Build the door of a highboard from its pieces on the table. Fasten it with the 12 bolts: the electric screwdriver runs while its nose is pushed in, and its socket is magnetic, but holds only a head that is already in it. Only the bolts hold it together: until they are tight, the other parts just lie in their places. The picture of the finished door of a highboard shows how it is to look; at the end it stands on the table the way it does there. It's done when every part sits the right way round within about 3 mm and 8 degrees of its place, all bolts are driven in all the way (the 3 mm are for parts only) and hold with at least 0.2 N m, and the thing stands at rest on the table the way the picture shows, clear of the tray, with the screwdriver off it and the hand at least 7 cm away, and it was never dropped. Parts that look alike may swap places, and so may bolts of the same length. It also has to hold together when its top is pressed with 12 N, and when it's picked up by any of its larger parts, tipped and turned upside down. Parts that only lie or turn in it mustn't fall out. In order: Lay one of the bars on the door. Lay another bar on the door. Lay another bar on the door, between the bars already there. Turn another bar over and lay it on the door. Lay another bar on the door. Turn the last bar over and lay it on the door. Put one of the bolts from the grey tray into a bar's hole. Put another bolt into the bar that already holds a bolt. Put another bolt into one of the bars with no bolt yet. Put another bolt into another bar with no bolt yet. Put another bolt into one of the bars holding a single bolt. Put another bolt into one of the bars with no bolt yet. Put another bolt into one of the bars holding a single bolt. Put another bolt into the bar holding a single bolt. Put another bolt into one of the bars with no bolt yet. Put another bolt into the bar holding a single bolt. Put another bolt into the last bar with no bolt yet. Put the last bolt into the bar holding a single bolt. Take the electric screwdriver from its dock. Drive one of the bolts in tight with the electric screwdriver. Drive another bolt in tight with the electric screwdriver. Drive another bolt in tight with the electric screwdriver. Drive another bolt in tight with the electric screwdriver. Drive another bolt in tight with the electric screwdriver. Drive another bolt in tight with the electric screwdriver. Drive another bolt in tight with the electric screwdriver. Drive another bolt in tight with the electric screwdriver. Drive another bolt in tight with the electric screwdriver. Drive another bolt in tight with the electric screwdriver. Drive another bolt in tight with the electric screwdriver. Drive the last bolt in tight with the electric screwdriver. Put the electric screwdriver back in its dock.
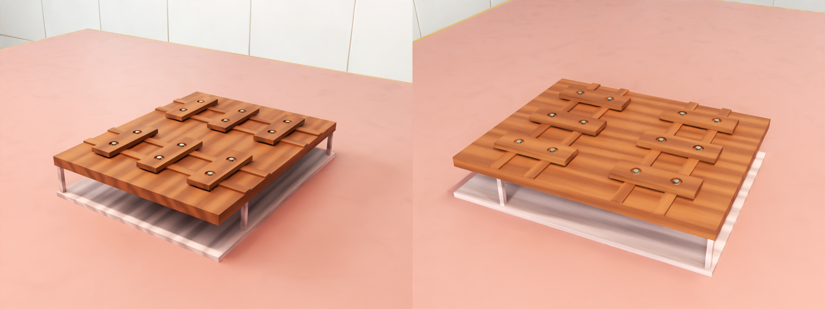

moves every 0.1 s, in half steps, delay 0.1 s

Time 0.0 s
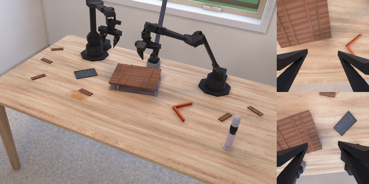C536 R465710658499600502409498541066 L524710617502600501591499458066

R500486500496500499500 L502480500499500506500
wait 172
R499490496495498497500
R496498482495488497500
R490514463495474497500
R480534437497460497500
R466552411495446497500
R453568389493432495500
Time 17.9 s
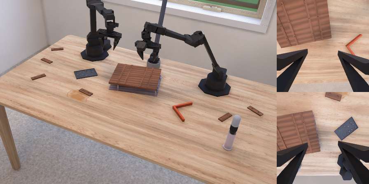C536 R464713654499600502404499529066 L524710617502600501591499458066

R438584374493420495500
R424598369493412495500
R410608370491410496500
R400612379489410496500
R394610390489414496500
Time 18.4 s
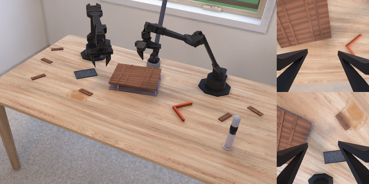C536 R453733632501600502404501471066 L524710617502600501591499458066

R395602406489420498500
R403590421490430500500
R417572438490444500500
R439548454492460500500
R462522467492476500500
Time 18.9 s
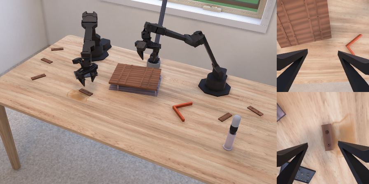C536 R434756616502600500435501424066 L524710617502600501591499458066

R481500478
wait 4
L504478499
L506480490
L515488464499502504500
L528498420499506506500
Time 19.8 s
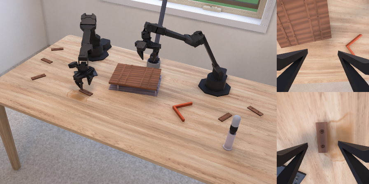C536 R429761614502600499443501418066 L524710617502600501591499458066

L551508368499510506500
L582516322498510509500
L620528289498512511500
L662542276496516511500
L706556281496518511500
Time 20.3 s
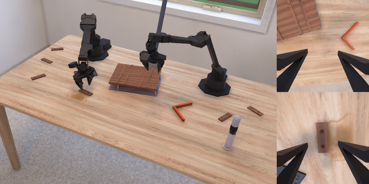C536 R429761614502600499443501418066 L534718593503600502586499449066

L747566302496520511500
L782576338494520510500
L802582384492520510500
L803586435492520508500
L788584486491520506500
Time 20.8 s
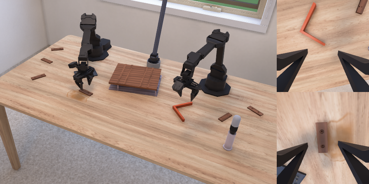C536 R429761614502600499443501418066 L582737555499600503576502435066

L760580529491518504500
L724570557491516504500
L679560571490512502500
L634546571490510502500
L592530557492508500500
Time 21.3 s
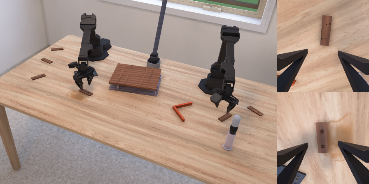C536 R429761614502600499443501418066 L633755559497600501567503425066

L555514537
hold
hold
L504490499
hold
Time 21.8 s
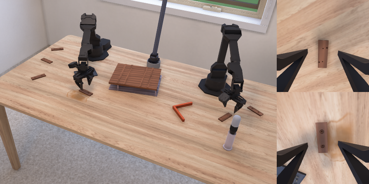C536 R429761614502600499443501418066 L645761567497600500564502423066

hold
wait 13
R495482489494500499477
R498488490496500499500
R499498496498502498500
R500508498
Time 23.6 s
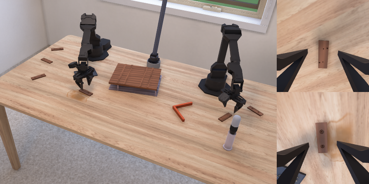C536 R429761614502600499443500418056 L645761567497600500564502423066

R497516497498504498500
R498526498
R497532497498504498500
R498530498
R496526499
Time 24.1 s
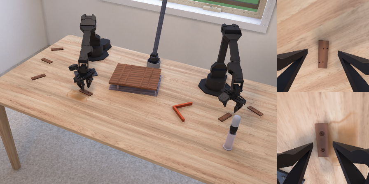C536 R430766614503600499443501418043 L645761567497600500564502423066

R496516499
R495508497
hold
hold
hold
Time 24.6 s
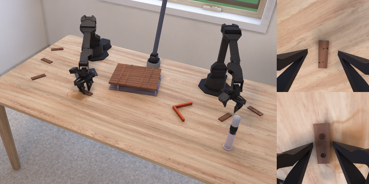C536 R430771614503600499442501418043 L645761567497600500564502423066

R495492497498502498460
R495492497498502498460
R495492497498502500460
R495492497498502500500
hold
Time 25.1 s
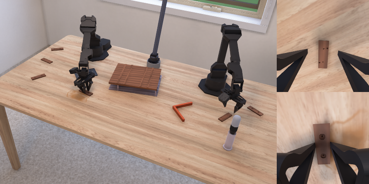C536 R430771614504600499442501418030 L645761567497600500564502423066

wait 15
R495488495
R498474490494502499500
R500456484490500500500
R507444484
R517430484488498501500
R538412486487492499500
R565398490487488499500
R593386496487482499500
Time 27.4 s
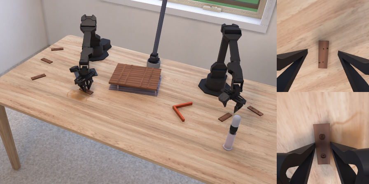C536 R431767614503600499443501418029 L645761567497600500564502423066

R615378503487478499500
R629374511487474499500
R637374517489472498500
R639384527489472498500
R639398537489472498500
